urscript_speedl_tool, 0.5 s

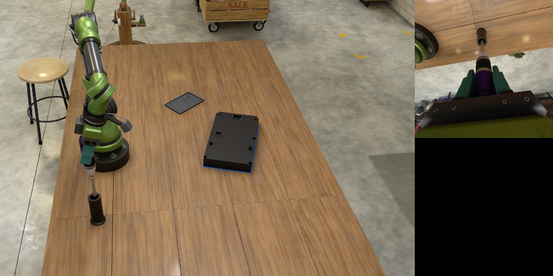R -317 872 1045, -29 96 -3, 15 1 -99, 39. Camera 1902, 2 61 79, 100 -3 0

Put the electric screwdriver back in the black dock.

speedl(in_tool([0.006, -0.002, 0.041, 0.00, 0.00, 0.00]), a=5)
rq_move(175)
